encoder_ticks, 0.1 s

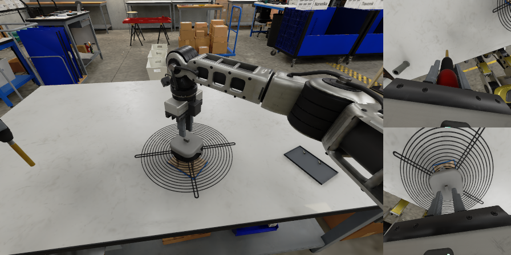R joints 86 2 -83 60 -97 94 3, 518 19 918, 0 -1 -100, 81 -58 0, 24. L joints 103 76 -82 99 -83 110 -4, 394 412 1045, 0 -1 -100, -47 -88 1, 35. Torso joints 375. Base. Head 0 40. Camera 125 0 1257, 77 0 -64, 0 -100 0
3026,2068,1105,2728,943,3119,2086,24,3220,2909,1120,3170,1102,3299,2008,35,375,0,0,2048,2048,2503

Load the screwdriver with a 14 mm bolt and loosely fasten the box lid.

3055,2100,1120,2753,963,3149,2040,24,3210,2861,1132,3224,1129,3290,2092,25,375,0,0,2048,2047,2503
